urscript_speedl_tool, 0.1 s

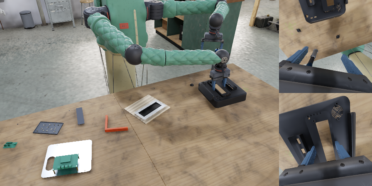R 481 779 1177, 10 99 1, -96 10 -26, 60. L 475 641 1420, 0 100 0, -98 0 20, 110. Camera 913, -1 57 82, 100 2 0

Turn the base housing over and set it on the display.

speedl(in_tool([0.031, 0.123, -0.110, 0.89, 0.10, -0.29]), a=5) # right
rq_move(139) # right
speedl(in_tool([0.010, -0.003, 0.001, 0.00, 0.00, 0.00]), a=5) # left
rq_move(93) # left
